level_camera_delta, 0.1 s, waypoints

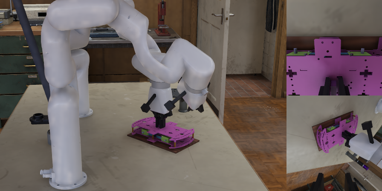R 157 475 1420, -5 66 75, -55 -64 53, 34. L 69 635 1647, 0 100 0, -74 0 67, 12. Camera 709, 0 30 95, 100 0 0

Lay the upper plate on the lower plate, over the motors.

R500500500500500500500 L501497501500498500501
